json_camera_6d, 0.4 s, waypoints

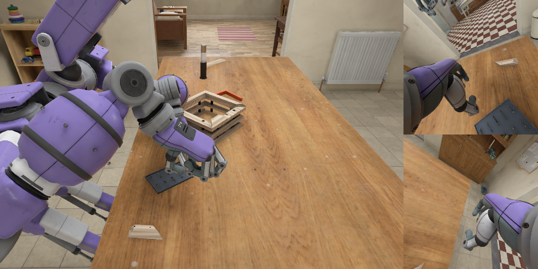R -14 85 529, 0 83 56, 99 9 -12, 26, tips 16 18 106, 16 75 107, 6 44 74, -10 40 66. L -70 89 789, -1 82 57, -45 -51 73, 26, tips 16 -18 107, 16 -76 107, 6 -43 75, -10 -40 66. Base. Camera 638, 1 -83 -56
{"right": {"position": [-0.014, 0.085, 0.529], "rotation": [0.152, -0.549, 0.822, 0.988, 0.087, -0.124], "gripper": 0.026, "thumb": [0.016, 0.018, 0.106], "index": [0.016, 0.075, 0.107], "middle": [0.006, 0.044, 0.074], "ring": [-0.010, 0.040, 0.066]}, "left": {"position": [-0.070, 0.089, 0.789], "rotation": [-0.893, 0.248, -0.375, -0.449, -0.509, 0.734], "gripper": 0.026, "thumb": [0.016, -0.018, 0.107], "index": [0.016, -0.076, 0.107], "middle": [0.006, -0.043, 0.075], "ring": [-0.010, -0.040, 0.066]}, "base": [0.000, 0.000, 0.000]}

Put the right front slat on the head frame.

{"right": {"position": [-0.014, 0.085, 0.529], "rotation": [0.152, -0.550, 0.821, 0.988, 0.087, -0.124], "gripper": 0.026, "thumb": [0.016, 0.018, 0.106], "index": [0.016, 0.075, 0.107], "middle": [0.006, 0.044, 0.074], "ring": [-0.010, 0.041, 0.065]}, "left": {"position": [-0.105, 0.194, 0.699], "rotation": [-0.999, -0.025, 0.022, 0.032, -0.556, 0.830], "gripper": 0.026, "thumb": [0.016, -0.018, 0.107], "index": [0.016, -0.076, 0.107], "middle": [0.006, -0.043, 0.074], "ring": [-0.010, -0.040, 0.066]}, "base": [0.000, 0.000, 0.000]}
